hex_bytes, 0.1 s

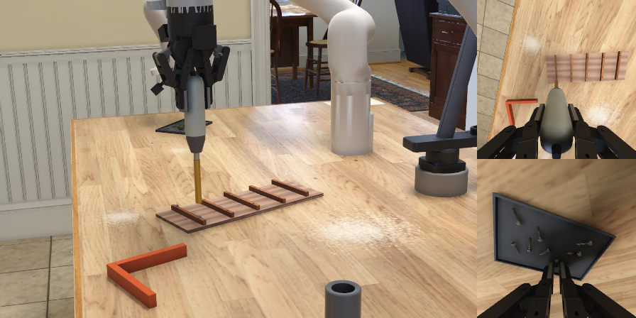R -135 419 1964, 24 97 -4, 15 0 99, 8. L -80 218 1181, 0 100 0, 84 0 55, 36. Camera 450, -1 27 96, 100 3 0

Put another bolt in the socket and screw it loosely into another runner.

7FE80380E800800800E49800800800800800800B28
